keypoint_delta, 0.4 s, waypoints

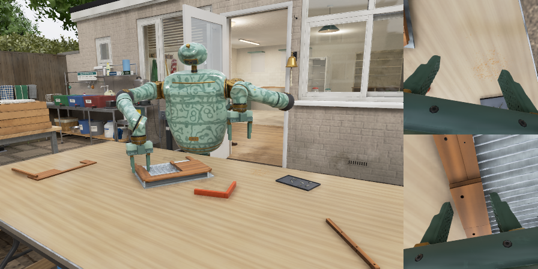R -281 384 1205, 1 100 0, 92 -1 40, 55. L 170 260 1276, 0 100 0, 96 0 29, 86. Base. Camera 1182, 0 19 98, 100 2 0

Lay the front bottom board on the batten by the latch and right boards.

R496465502499499502500499500 L500500500
